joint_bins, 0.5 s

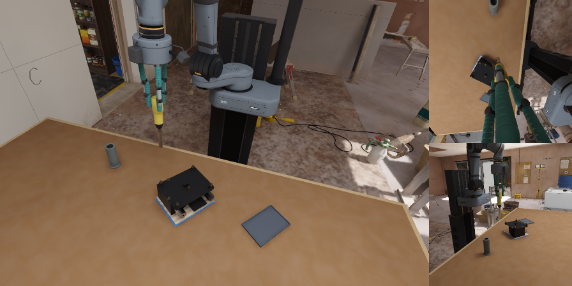R joints 42 -25 -1 110 -25 84 7, 426 -189 339, 1 -1 -100, -75 -66 0, 34. Torso joints 769. Base. Camera 998 124 704, -76 -16 -63, -26 96 8

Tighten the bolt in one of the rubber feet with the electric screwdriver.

97 99 109 162 136 108 164 0 128 128 128 128
